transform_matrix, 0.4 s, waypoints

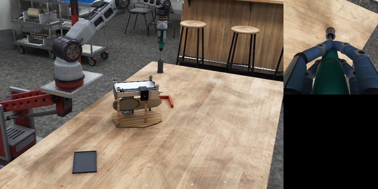R 596 664 224, 0 0 -100, -34 94 0, 0, tips 21 -3 143, 18 9 146, -18 6 146, -18 -7 146. Base. Camera 1390 -1491 825, -36 84 -40, 91 41 2
matrix: -0.941 -0.337 0.001 0.596 -0.337 0.941 0.002 0.664 -0.001 0.002 -1.000 0.224; gripper: 0.000; thumb: 0.021 -0.003 0.143; index: 0.018 0.009 0.146; middle: -0.018 0.006 0.146; ring: -0.018 -0.007 0.146
base: 0.000 0.000 0.000

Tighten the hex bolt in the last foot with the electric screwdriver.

matrix: -0.916 -0.402 -0.001 0.684 -0.402 0.916 -0.001 0.583 0.001 -0.001 -1.000 0.324; thumb: 0.019 0.014 0.133; index: 0.018 -0.024 0.124; middle: -0.018 -0.026 0.124; ring: -0.018 0.026 0.124
